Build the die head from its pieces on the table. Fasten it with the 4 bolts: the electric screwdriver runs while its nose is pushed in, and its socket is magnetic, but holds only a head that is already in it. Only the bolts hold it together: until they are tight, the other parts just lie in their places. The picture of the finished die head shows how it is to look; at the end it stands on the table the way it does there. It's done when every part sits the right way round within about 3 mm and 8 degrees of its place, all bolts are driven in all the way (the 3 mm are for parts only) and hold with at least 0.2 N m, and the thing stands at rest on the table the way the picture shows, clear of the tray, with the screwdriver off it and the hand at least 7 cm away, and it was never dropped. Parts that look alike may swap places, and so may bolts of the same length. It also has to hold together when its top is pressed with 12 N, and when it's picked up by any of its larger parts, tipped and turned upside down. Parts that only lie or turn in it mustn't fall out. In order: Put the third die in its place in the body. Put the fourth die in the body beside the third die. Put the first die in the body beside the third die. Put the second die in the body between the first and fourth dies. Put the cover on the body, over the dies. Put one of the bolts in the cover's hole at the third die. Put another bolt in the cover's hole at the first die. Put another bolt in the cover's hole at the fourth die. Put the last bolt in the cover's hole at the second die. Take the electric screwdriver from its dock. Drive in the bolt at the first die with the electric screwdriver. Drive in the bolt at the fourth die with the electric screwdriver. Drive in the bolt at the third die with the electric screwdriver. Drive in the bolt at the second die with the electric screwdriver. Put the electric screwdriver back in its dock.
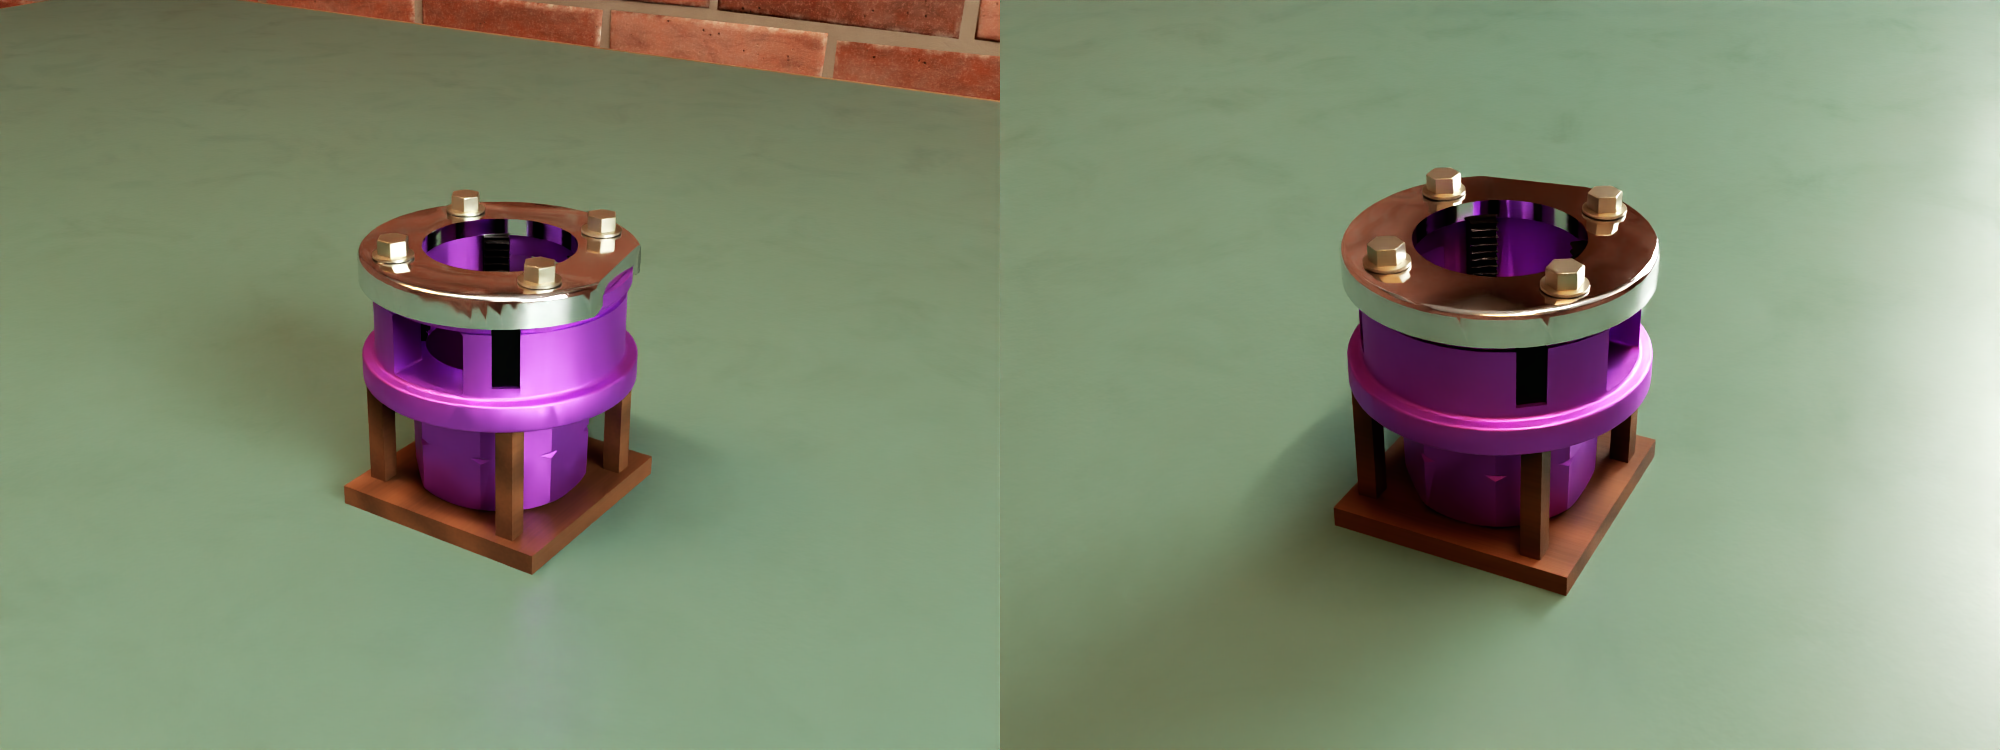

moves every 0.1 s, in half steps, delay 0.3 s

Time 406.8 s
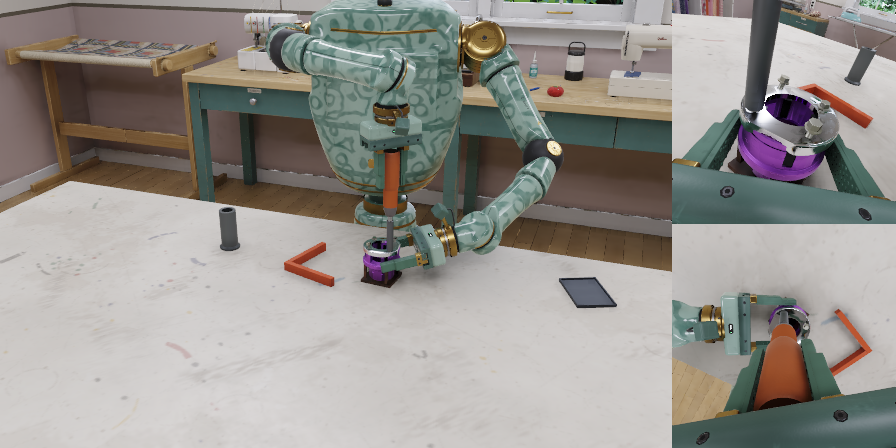C523 R529622577501600502408501460034e478564629 L523665583403521490490501599080e621629640

hold
hold
hold
hold
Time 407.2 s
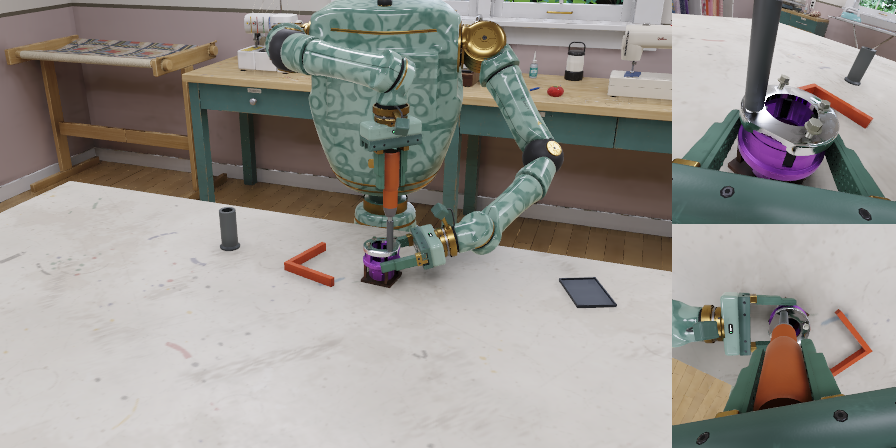C523 R529622577501600501408501460034e478564629 L523665583403521490490501599080e621629640

hold
hold
R500506500
hold
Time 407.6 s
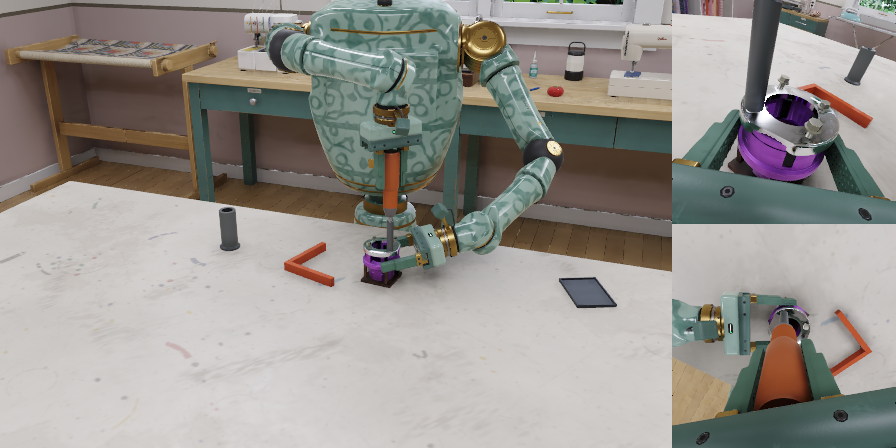C523 R529622577500600501409501459034e478564629 L523665583403521490490501599080e621629640

hold
hold
hold
hold
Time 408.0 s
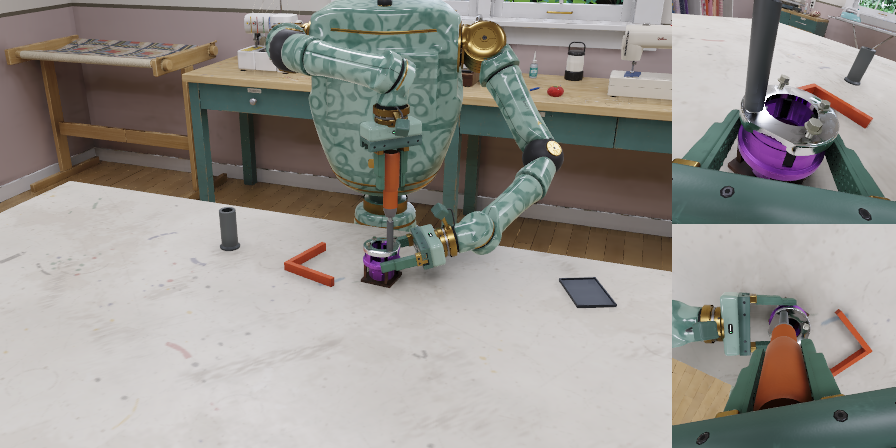C523 R529622577501600502408501460034e478564629 L523665583403521490490501599080e621629640

hold
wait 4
Re501486503
R499494502
R498472504
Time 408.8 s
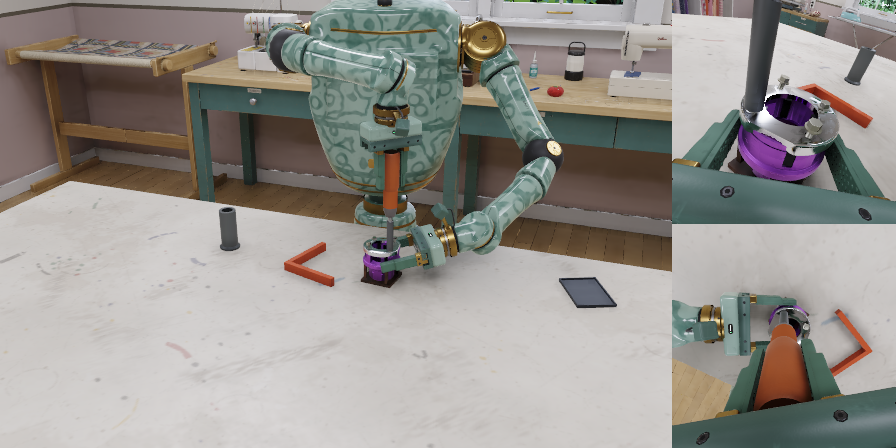C523 R529622577500600502408501460034e478564629 L523665583403521490490501599080e621629640

R485466509
R460472525
R447486530
R453494526
